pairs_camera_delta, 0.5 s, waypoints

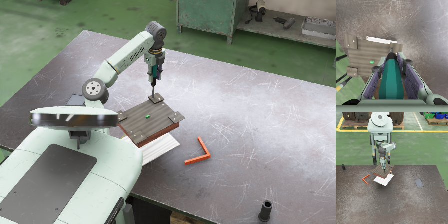R -65 -163 1791, -6 71 70, 71 -46 54, 27. Base. Camera 1448, -1 -73 -69

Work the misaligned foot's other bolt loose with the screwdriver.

position x=+0 y=+0 z=+0 rotation rx=+0.0 ry=-0.1 rz=+0.1 grip=-26
